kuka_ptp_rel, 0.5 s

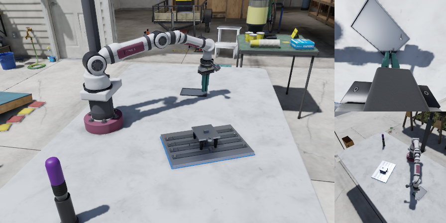R joints -41 74 36 -19 82 -113, 422 389 795, -4 7 -100, 78 63 2, 6. Camera 501 -946 1355, -19 87 -46, 98 20 -3

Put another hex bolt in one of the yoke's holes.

PTP_REL {A1 4.68, A2 -8.98, A3 13.52, A4 -15.28, A5 -6.41, A6 12.91}
GRIP(0.0)
